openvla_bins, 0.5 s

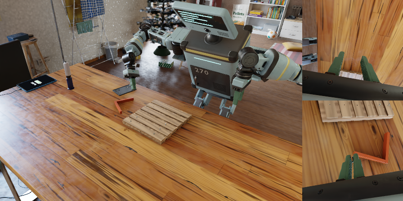R -118 -87 1546, 16 98 -8, -62 4 -78, 6. L 399 -3 1056, -1 85 53, -63 41 -66, 41. Base. Camera 818, 1 -85 -53

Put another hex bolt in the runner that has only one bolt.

145 154 84 151 72 162 0 128 128 128 128 128 128 96 128 128 128
